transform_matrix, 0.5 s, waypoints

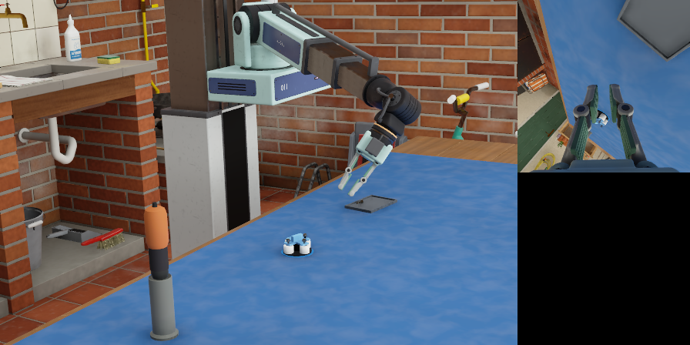R 551 -433 832, -37 -49 -79, 79 27 -55, 15. Base. Camera 1478 -2152 1379, -55 80 -25, 83 56 -4
matrix: -0.480 0.794 -0.373 0.551 0.827 0.268 -0.494 -0.433 -0.292 -0.545 -0.786 0.832; gripper: 0.015
base: 0.000 0.000 0.000

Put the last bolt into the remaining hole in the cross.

matrix: 0.081 0.897 -0.435 0.541 0.802 -0.318 -0.505 -0.377 -0.591 -0.308 -0.745 0.829
